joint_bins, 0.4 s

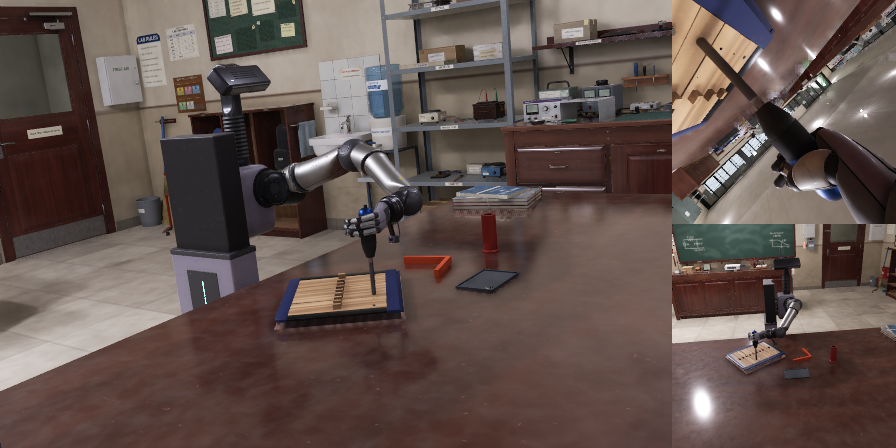R joints -10 114 61 59 -57 -63 27, -256 -624 182, -74 67 -9, -67 -74 0, 0, tips 12 50 97, 17 40 99, 4 30 99, -9 39 95. Torso joints 603. Base. Camera -1496 -1586 526, 76 61 -20, 60 -79 -11

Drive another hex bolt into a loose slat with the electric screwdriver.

128 135 126 130 128 129 123 0 128 128 128 128 128 128 128 128 127 128 128 128 128 128 128 128
